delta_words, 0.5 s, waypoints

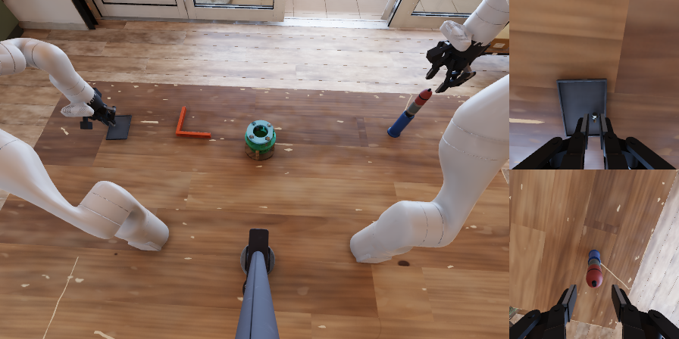R 537 539 570, 0 100 0, -21 0 98, 50. L -547 752 587, 0 99 10, -100 0 -3, 15. Camera 806, 0 89 45, 100 0 0

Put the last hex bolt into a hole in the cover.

L down 24 away 2 tipaway 0
